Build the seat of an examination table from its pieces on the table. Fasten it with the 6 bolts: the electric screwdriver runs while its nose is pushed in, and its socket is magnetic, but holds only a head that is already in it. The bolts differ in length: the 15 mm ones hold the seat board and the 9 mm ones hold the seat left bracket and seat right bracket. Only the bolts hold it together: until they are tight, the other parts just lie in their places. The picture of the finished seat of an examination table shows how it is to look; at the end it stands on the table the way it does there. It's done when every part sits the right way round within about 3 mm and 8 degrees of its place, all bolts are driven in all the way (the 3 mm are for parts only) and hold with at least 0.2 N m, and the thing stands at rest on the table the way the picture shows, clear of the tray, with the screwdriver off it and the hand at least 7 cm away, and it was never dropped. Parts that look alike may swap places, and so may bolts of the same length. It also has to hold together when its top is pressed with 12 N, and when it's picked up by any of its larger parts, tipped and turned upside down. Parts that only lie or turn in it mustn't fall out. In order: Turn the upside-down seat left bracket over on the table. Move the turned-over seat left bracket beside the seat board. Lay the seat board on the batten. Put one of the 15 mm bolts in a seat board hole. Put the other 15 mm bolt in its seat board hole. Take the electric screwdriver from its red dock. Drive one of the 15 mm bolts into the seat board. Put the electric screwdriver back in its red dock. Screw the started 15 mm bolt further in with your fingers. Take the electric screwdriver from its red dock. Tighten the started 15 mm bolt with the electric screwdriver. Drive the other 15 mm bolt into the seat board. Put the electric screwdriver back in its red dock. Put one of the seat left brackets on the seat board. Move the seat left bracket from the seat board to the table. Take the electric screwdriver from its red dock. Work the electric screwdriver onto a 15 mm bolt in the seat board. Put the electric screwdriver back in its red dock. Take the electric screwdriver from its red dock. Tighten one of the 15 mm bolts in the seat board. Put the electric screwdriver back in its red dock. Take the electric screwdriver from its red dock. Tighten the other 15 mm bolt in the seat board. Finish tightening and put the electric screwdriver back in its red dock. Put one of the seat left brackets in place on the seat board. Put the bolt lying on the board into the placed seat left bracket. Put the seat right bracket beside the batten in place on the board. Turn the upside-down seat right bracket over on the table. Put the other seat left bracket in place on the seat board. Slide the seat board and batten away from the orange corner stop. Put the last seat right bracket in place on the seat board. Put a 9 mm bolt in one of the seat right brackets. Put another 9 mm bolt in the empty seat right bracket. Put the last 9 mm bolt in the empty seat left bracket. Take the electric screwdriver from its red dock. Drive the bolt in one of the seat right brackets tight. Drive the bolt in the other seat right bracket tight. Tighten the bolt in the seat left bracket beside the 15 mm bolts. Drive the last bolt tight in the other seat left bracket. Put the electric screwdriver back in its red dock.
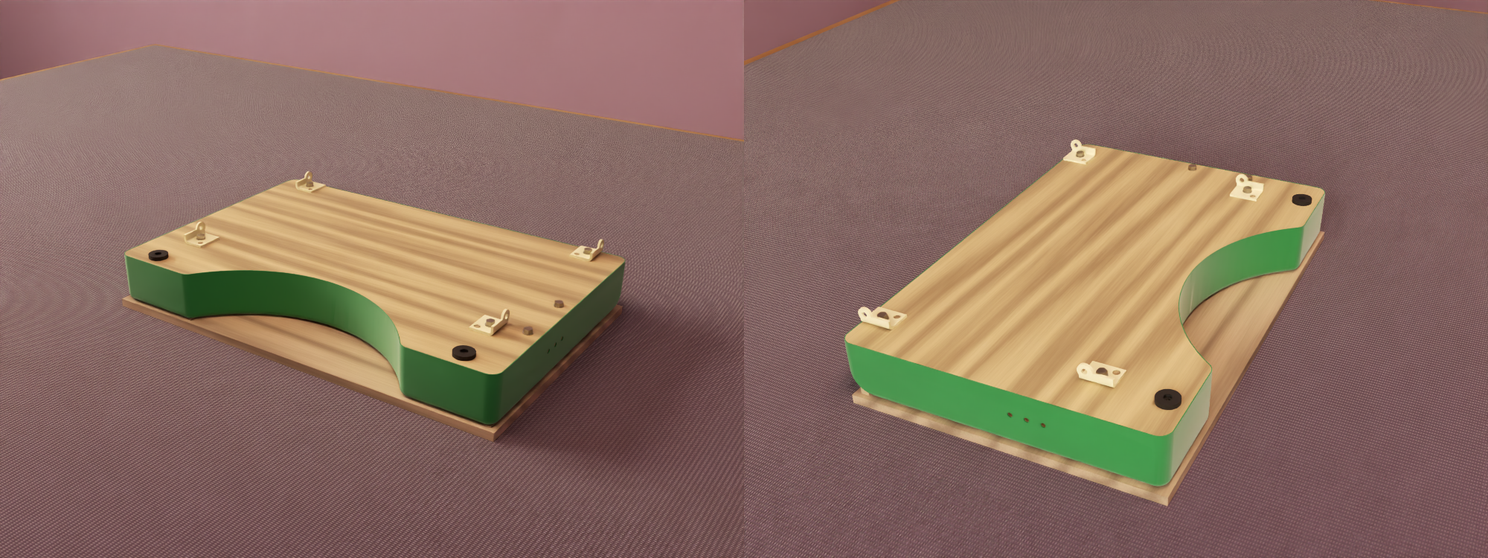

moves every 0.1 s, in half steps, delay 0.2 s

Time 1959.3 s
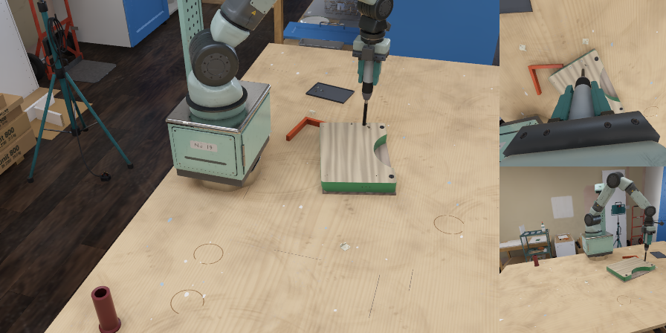C536 R576698624500600500591500459032e526583592

hold
hold
hold
hold
hold
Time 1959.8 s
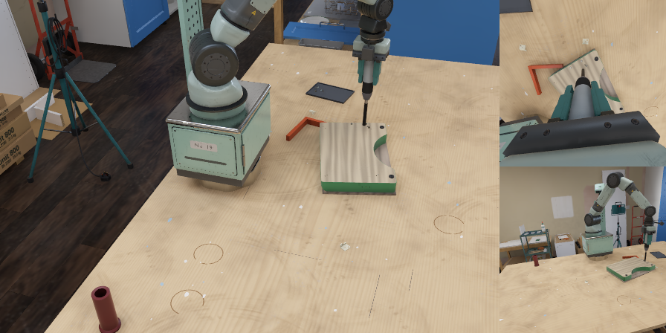C536 R576698624500600500591500459032e526583592

hold
hold
hold
hold
hold
